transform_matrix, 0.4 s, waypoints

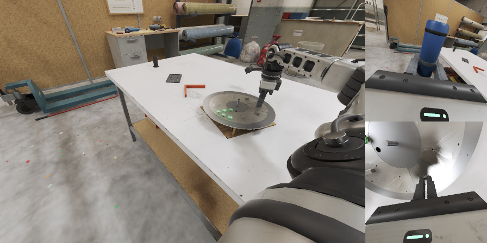R 310 -672 68, 0 -1 -100, 42 -91 1, 7. L 507 214 266, 94 -34 -1, -34 -94 1, 34. Base. Head -40 38. Camera 106 -55 399, 60 -51 -62, -64 -77 0
right matrix: 0.908 0.420 0.001 0.310 0.420 -0.908 -0.007 -0.672 -0.003 0.007 -1.000 0.068; gripper: 0.007
left matrix: 0.008 -0.340 0.940 0.507 0.006 -0.940 -0.340 0.214 1.000 0.008 -0.005 0.266; gripper: 0.034
base: 0.000 0.000 0.000
head: -0.699 0.665

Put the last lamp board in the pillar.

right matrix: 0.908 0.419 0.004 0.313 0.419 -0.908 -0.008 -0.669 0.000 0.009 -1.000 0.068; gripper: 0.000
left matrix: 0.008 -0.341 0.940 0.507 0.006 -0.940 -0.341 0.213 1.000 0.008 -0.005 0.266; gripper: 0.000
